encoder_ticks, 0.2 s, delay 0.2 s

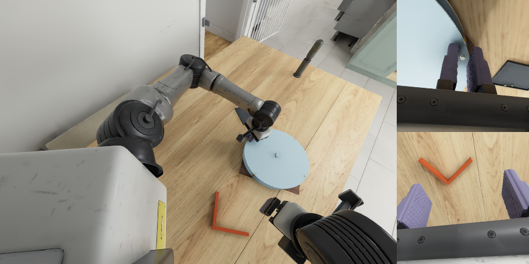R joints 85 14 -77 122 82 -99 67, 362 38 274, 13 11 -98, 64 -77 0, 94. L joints 43 65 -59 111 -112 85 61, 433 370 63, -1 0 -100, -34 94 1, 16. Torso joints 542. Base. Camera 165 66 674, 4 49 -87, 100 -8 0
3012,2202,1170,3441,2985,926,2807,94,2534,2790,1380,3315,779,3013,2746,16,542,0,0,2048

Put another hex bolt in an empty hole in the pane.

3012,2202,1171,3441,2985,926,2807,94,2588,2811,1417,3357,840,3090,2760,16,542,0,0,2048
